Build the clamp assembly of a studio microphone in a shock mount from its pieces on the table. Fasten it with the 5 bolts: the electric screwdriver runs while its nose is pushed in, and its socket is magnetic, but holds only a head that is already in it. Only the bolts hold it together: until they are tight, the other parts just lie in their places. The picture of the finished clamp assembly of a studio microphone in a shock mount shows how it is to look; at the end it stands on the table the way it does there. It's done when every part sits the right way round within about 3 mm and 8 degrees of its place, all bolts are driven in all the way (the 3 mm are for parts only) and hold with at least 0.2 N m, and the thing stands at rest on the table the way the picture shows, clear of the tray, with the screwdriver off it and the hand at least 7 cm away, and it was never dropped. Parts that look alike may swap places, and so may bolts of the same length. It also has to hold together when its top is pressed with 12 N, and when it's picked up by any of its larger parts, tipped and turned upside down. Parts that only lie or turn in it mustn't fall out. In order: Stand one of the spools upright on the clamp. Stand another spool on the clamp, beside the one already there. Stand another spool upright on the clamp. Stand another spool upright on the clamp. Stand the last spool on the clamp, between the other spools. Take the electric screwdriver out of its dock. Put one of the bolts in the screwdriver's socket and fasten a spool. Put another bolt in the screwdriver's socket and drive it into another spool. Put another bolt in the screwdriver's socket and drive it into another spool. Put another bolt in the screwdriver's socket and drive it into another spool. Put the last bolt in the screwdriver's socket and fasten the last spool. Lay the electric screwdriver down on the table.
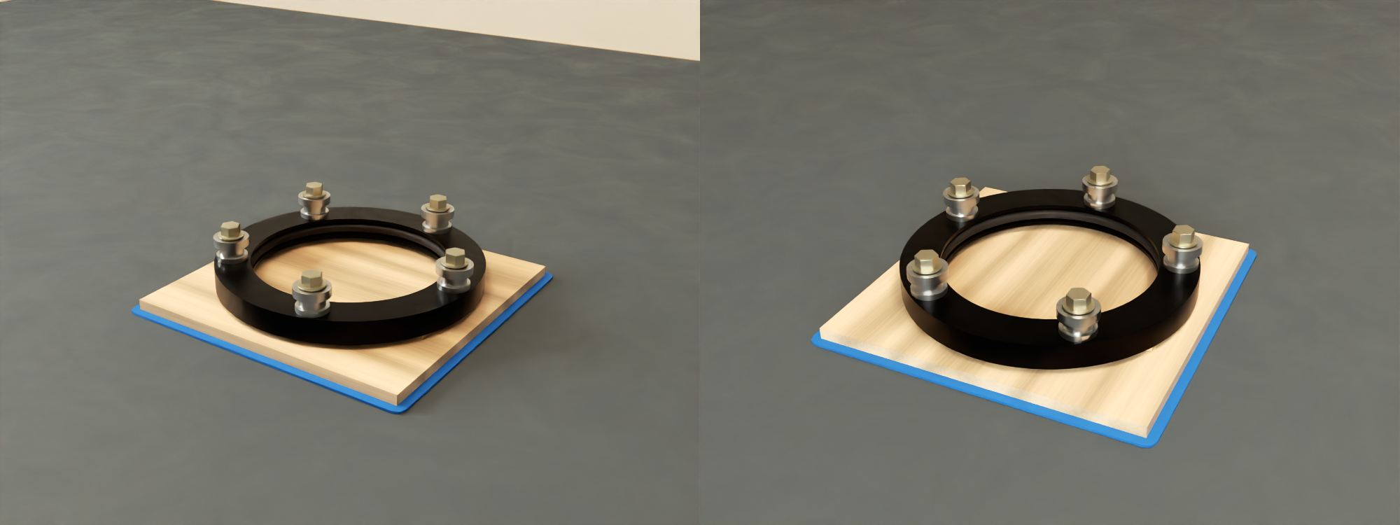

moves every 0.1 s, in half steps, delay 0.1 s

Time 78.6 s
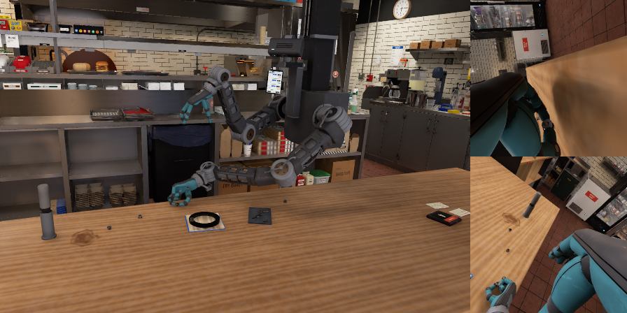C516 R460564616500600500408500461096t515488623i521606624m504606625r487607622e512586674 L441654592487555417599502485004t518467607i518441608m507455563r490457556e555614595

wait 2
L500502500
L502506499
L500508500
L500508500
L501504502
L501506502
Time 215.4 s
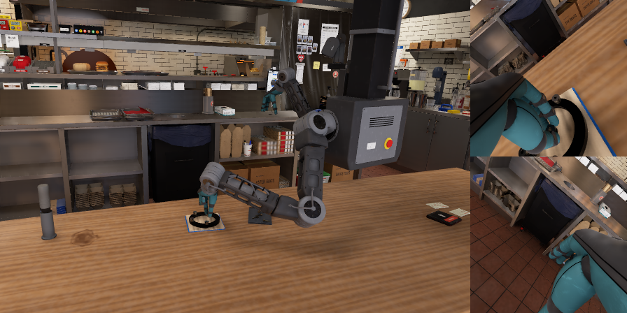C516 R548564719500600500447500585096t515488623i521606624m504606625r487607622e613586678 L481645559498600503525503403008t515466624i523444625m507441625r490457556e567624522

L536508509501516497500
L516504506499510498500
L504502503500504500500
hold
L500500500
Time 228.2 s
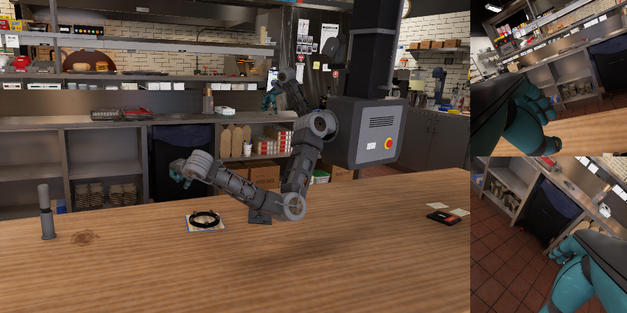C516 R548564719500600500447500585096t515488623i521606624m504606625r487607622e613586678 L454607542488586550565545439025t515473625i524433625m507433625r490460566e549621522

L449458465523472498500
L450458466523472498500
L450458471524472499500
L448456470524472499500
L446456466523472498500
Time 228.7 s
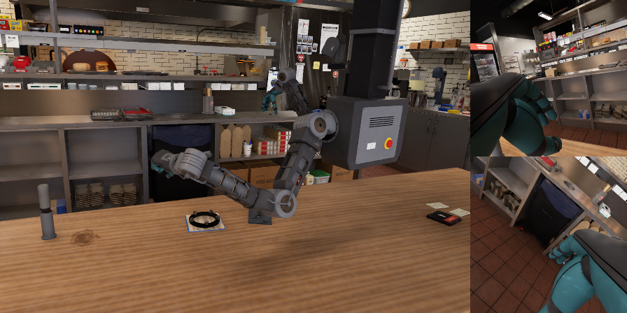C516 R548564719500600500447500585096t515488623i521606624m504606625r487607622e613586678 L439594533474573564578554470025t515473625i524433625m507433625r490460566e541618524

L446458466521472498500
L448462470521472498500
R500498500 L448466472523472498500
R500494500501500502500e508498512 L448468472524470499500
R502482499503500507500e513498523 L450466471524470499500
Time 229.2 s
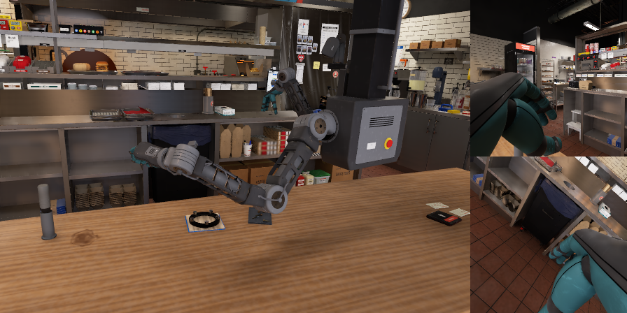C516 R548564719500600500447500585096t515488623i521606624m504606625r487607622e613586678 L424583525458559570583555503025t515473625i524433625m507433625r490460566e533614526

R504468498507500514500e518498527 L450468471523472498500
R505452497512500521500e523496533 L450466471523472498500
R506438499515500526500e527490538 L450464471523472498500
R506436499514500529500e529488541 L451466473521472498500
R508442498512500525500e528488540 L451470473522472500500
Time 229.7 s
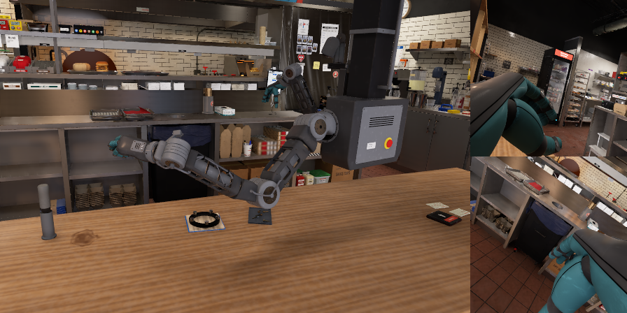C516 R548552719483598511449482584096t515488623i521606624m504606625r487607622e618585686 L410573516441544568579549537025t515473625i524433625m507433625r490460566e527610528

R504458500509500518500e521490530 L450470471524470499500
R500474500506500513500 L448470472523470498500
R497488499 L447472473523472498500
L447476473523472498500
L448480472523472498500
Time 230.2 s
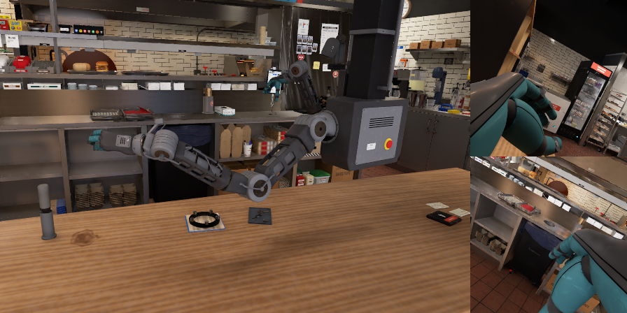C516 R548543719470594517452470582096t515488623i521606624m504606625r487607622e622583692 L395564508425531559566536566025t515473625i524433625m507433625r490460566e519605530

R501500502 L448482472523472498500
L445482473523470498500
L443482474523470498500
L446484475523472498500
L450488475523472498500
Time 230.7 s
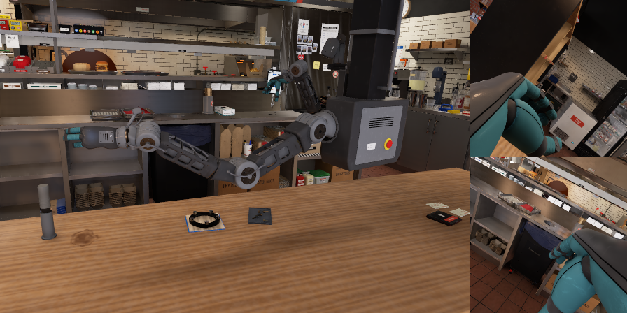C516 R548543719470594517452470582096t515488623i521606624m504606625r487607622e622583692 L380559500412521543547517587025t515473625i524433625m507433625r490460566e509595534

L453492476521474497500
L459494480519476498500
L470494484514482497500
L481496489508490498500
R502500499
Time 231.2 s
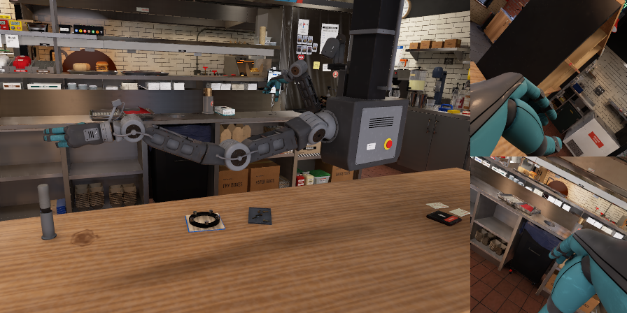C516 R548543719470594517452470582096t515488623i521606624m504606625r487607622e622583692 L369556494405516528529501596025t515473625i524433625m507433625r490460566e501580538

hold
hold
hold
hold
B502500500
B511498499
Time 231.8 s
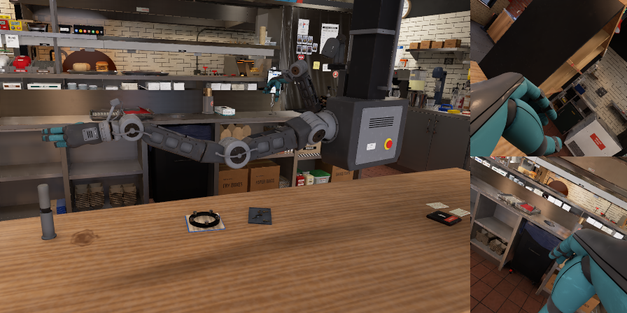C516 R548543719470594517452470582096t515488623i521606624m504606625r487607622e622583692 L368556493405516527528500596025t515473625i524433625m507433625r490460566e500577538

B526496498
B540493497
B550491497
B555491497
B556491497
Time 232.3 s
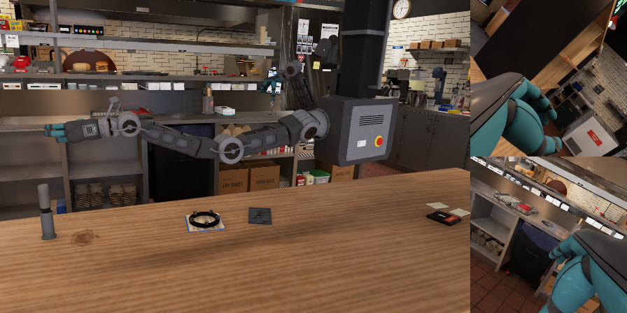C516 R543543735471594517452470583096t515488623i521606624m504606625r487607622e617583707 L362556510405516528529500596025t515473625i524433625m507433625r490460566e494577553

B553491496
B545492497
B533495498
B518498499
hold
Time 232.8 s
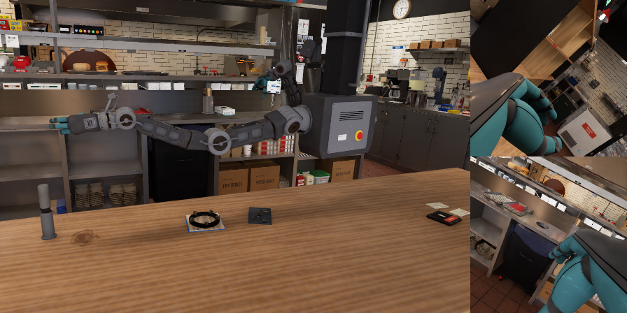C516 R534543762471594517453470583096t515488623i521606624m504606625r487607622e607583733 L350557540406516529530500595025t515473625i524433625m507433625r490460566e482578581

hold
L503502496
hold
hold
hold
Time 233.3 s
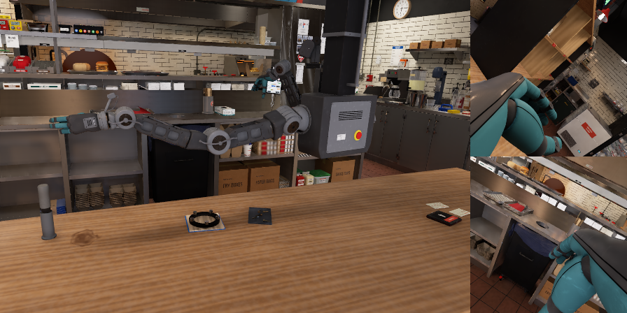C516 R534543761471594517453470583096t515488623i521606624m504606625r487607622e608583732 L350556539406516529530500595025t515473625i524433625m507433625r490460566e482577580

hold
hold
hold
hold
hold
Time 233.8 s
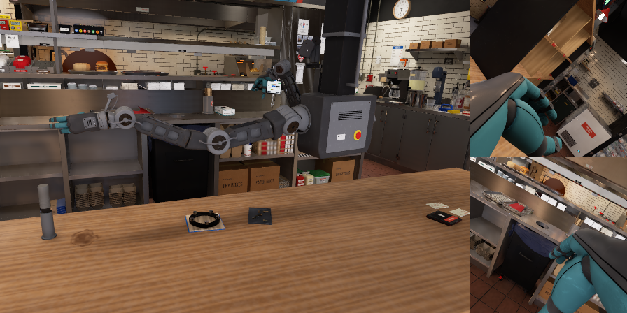C516 R534543761471594517453470583096t515488623i521606624m504606625r487607622e607583733 L350556539406516529530500595025t515473625i524433625m507433625r490460566e482577581

R500504500 L500504500
R500514500 L500514500
R500526500e500526500 L500526500e500528500
R500538500e496538502 L500538500e499542498
R500548500e496548502 L500546500e499552498
R500552500e496554502 L502552499e499558498
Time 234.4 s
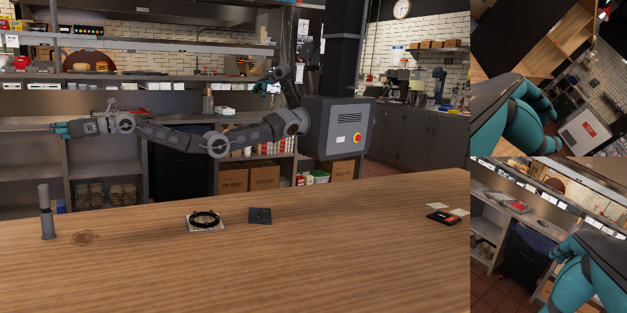C516 R534549761471594517453470583096t515488623i521606624m504606625r487607622e608588732 L350562539406516529530500595025t515473625i524433625m507433625r490460566e483583581

R500560500e496562502 L500562500e499566498
R500566500e497570504 L500566500e497572499
R500570500e495572504 L499570498e496576500
R500570500e493574508 L497570499e495582498
R500568500e492572511 L497566499e494584496
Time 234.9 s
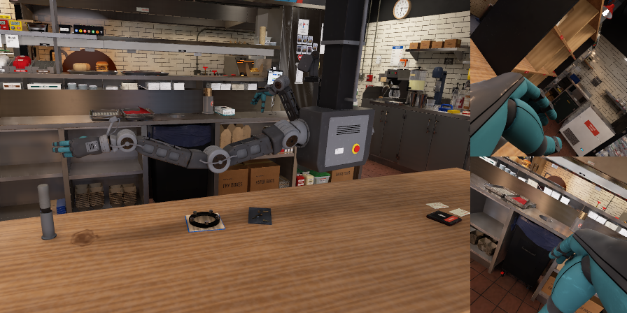C516 R534566761471594517453470583096t515488623i521606624m504606625r487607622e609605731 L350579539406516529530500595025t515473625i524433625m507433625r490460566e483598581

R500562500e488570512 L497560499e491584495
R500556500e485564514 L497556499e491580495
R500546500e484556517 L497546499e488574495
R500536500e484546517 L495536498e488564495
R500524500e484534517 L495524498e488552495
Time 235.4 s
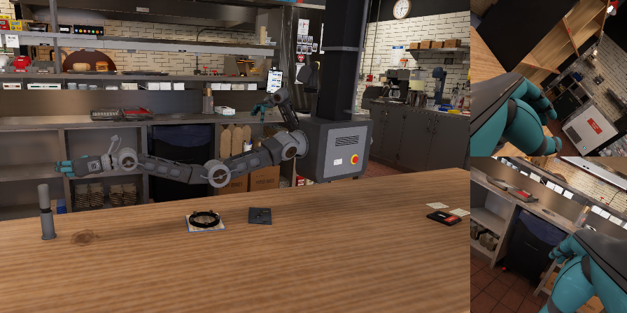C516 R534583761471594517453470583096t515488623i521606624m504606625r487607622e610620730 L350596539406516529530500596025t515473625i524433625m507433625r490460566e484613581

R500512500e484522517 L497510499e490540494
Re486512513 L497502499e491526495
Re488508512 Le493520495
Le494518496
hold
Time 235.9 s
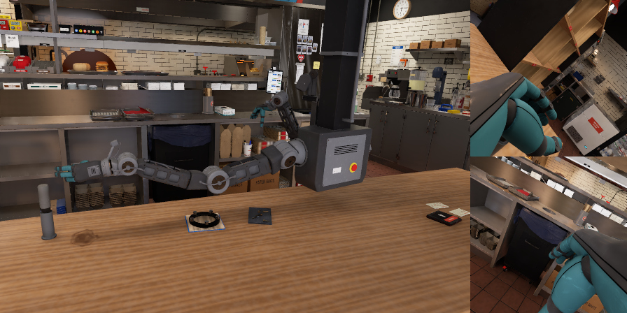C516 R534586761471594517453470583096t515488623i521606624m504606625r487607622e608625732 L350599539406516529530500595025t515473625i524433625m507433625r490460566e483619581

hold
hold
Lt500509500i500491500m499491500
R500502500 Lt500521500i500479500m499479500
L503502501t500531500i500470500m500474501
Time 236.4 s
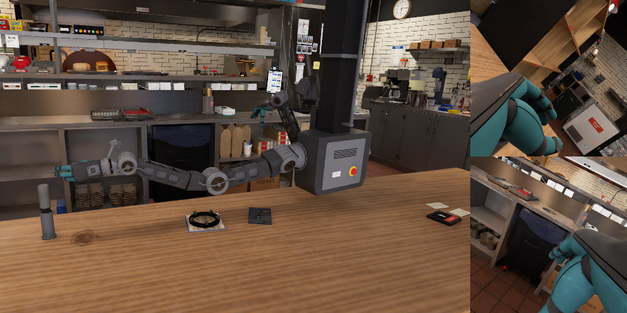C516 R534586761471594517453470583096t515488623i521606624m504606625r487607622e607625732 L350599539406516529530500595028t515475625i524431626m507431625r490460566e482620581

L503502501501498502500t501528499i500473499m500470500
Lt500520497
Li500493499
Lt500504499i500496499
hold
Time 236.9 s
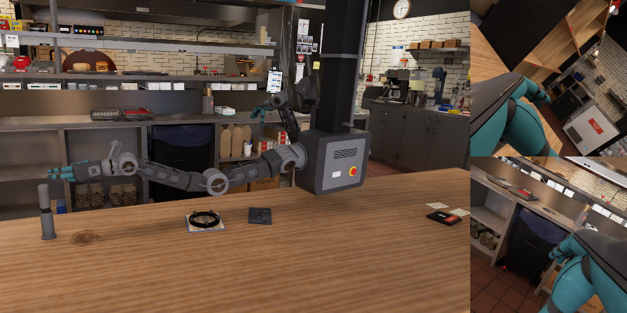C516 R534586761471594517453470583096t515488623i521606624m504606625r487607622e607625732 L350599539405515529529500596096t515511623i524396625m506395626r490460566e482621581

hold
hold
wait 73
L497500499
L497502499
L496502497
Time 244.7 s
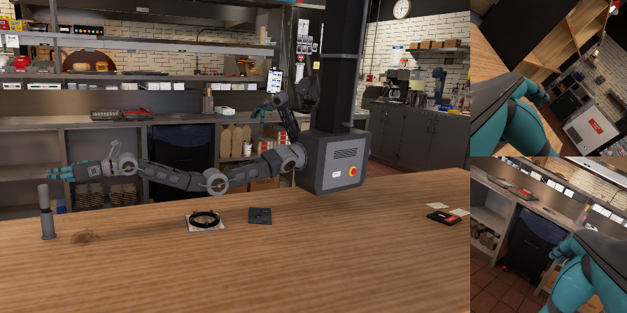C516 R534586761471594517453470583096t515488623i521606624m504606625r487607622e607625732 L350599539405515529529500596096t515512623i524394624m506394626r490460566e482621581

L492504497
L490504498
L491506495
L491504495
L491506495
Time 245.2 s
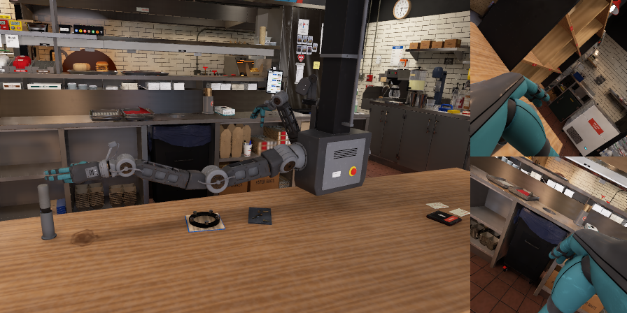C516 R534586761471594517453470583096t515488623i521606624m504606625r487607622e607625732 L348600538405515529529500596096t515512623i524394624m506394626r490460566e482617580

L494506496
L494506496
L492508497
L495506498
L496508497
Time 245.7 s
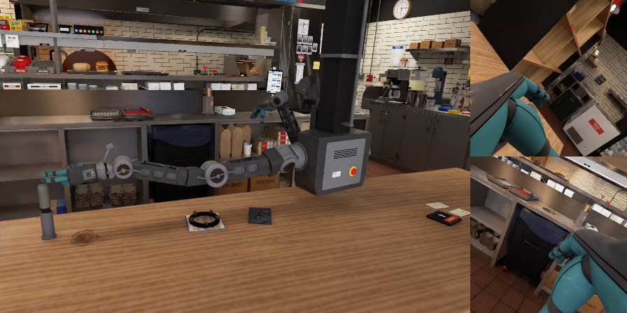C516 R534586761471594517453470583096t515488623i521606624m504606625r487607622e607625732 L346602537405515529529500596096t515512623i524394624m506394626r490460566e481611580

L497510499
L500508500
L501508502
L500506500
L499506498
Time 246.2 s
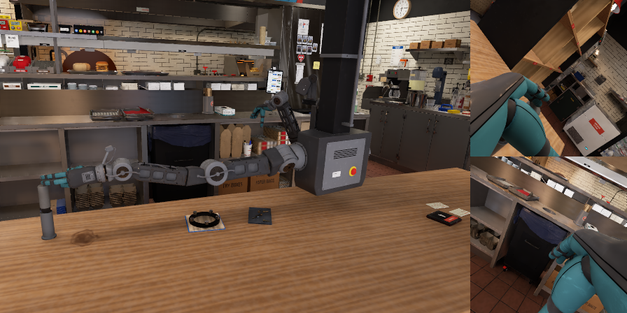C516 R534586761471594517453470583096t515488623i521606624m504606625r487607622e607625732 L345604537405515529529500596096t515512623i524394624m506394626r490460566e481610580

L501504497
L500504500
L500506500
L500500500
hold
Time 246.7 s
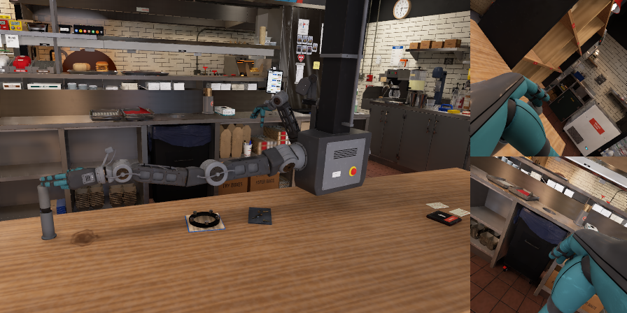C516 R534586761471594517453470583096t515488623i521606624m504606625r487607622e607625732 L345605537405515529529500596096t515512623i524394624m507394626r490460566e481610580

hold
Lm499499499
hold
hold
hold
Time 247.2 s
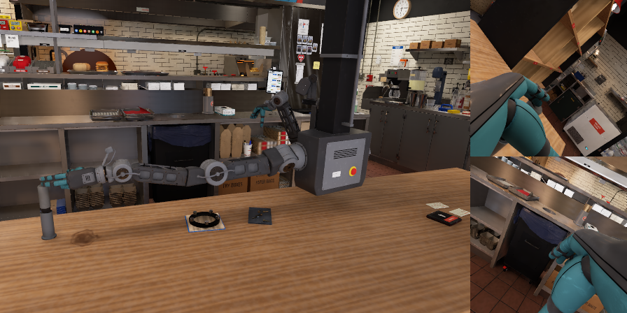C516 R534586761471594517453470583096t515488623i521606624m504606625r487607622e607625732 L345605537405515529529500596096t515512623i524394624m507393625r490460566e481610580

hold
hold
Lm499500501
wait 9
Lm499499499
hold
hold
hold
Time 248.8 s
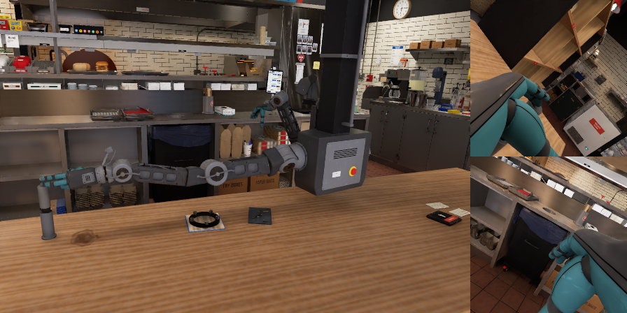C516 R534586761471594517453470583096t515488623i521606624m504606625r487607622e607625732 L345605537405515529529500596096t515512623i524394624m506393625r490460566e481610580

Lm499500500
hold
hold
hold
Lm499500501
hold
hold
R500500500
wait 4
Lm499500499
hold
hold
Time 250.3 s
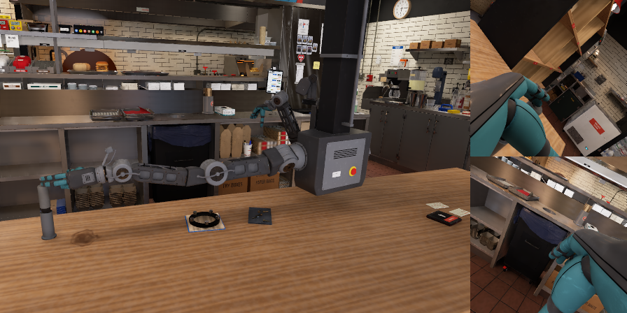C516 R534586761471594517453470583096t515488623i521606624m504606625r487607622e607625732 L345605537405515529529500596096t515512623i524394624m506394625r490460566e481610580

R500500500
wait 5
Lm499500501
hold
hold
hold
L500502500
L500504500
hold
L501506502m499500499
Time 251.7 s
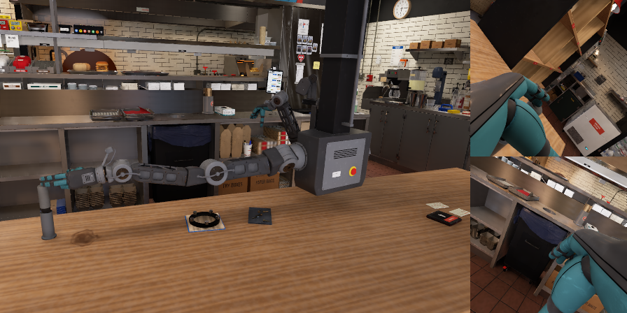C516 R534586761471594517453470583096t515488623i521606624m504606625r487607622e607625732 L345605537405515529529500596096t515512623i524394624m506394626r490460566e481610580

L504506503
L506504504
L506504504m498499500
L506504504
L508504503
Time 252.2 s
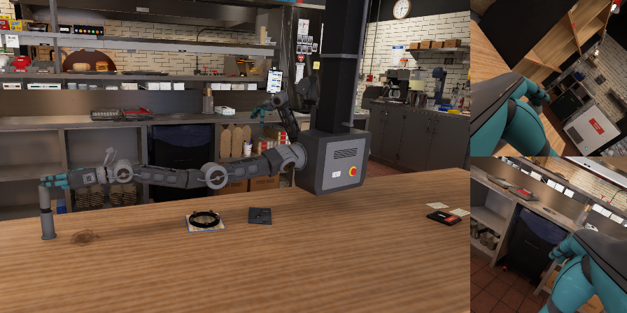C516 R534586761471594517453470583096t515488623i521606624m504606625r487607622e607625732 L346605537405515529529501596096t515512623i524394624m507393625r490460566e482614580

L508504503
L506504504m498501500
L506506504m498501501
Lm498502501
hold
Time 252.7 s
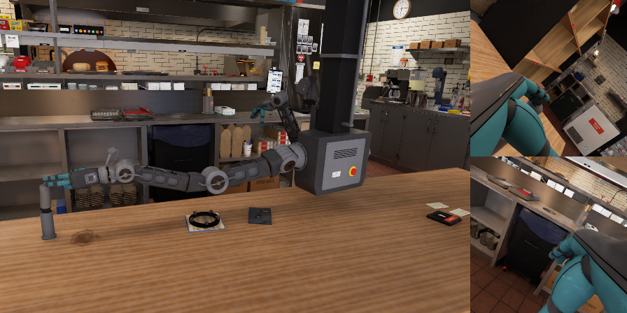C516 R534586761471594517453470583096t515488623i521606624m504606625r487607622e607625732 L347605538405515529529501596096t515512623i524394624m507392625r490460566e482619580

L503504501m497503500
hold
Lm497503500
hold
Lm497503500
hold
hold
hold
Lm497503501
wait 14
Lm498503500
hold
hold
hold
hold
hold
hold
hold
Lm497503500
hold
hold
hold
hold
hold
Lm497503501
hold
hold
Lm498503501
hold
hold
Lm498502500
hold
hold
hold
L503508501
